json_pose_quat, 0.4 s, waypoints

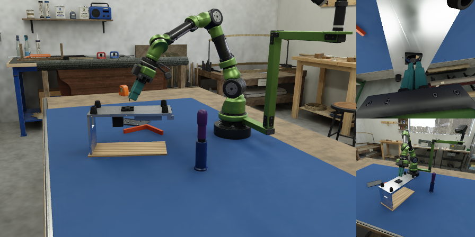R 470 37 217, 47 -1 -88, -2 100 -2, 6. Camera 768 1223 473, -36 -89 -27, -93 38 1
{"arm": {"position": [0.470, 0.037, 0.217], "rotation": [0.244, -0.010, 0.970, -0.007], "gripper": 0.006}}

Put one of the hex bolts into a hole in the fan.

{"arm": {"position": [0.463, 0.055, 0.196], "rotation": [0.274, 0.009, 0.962, 0.001]}}
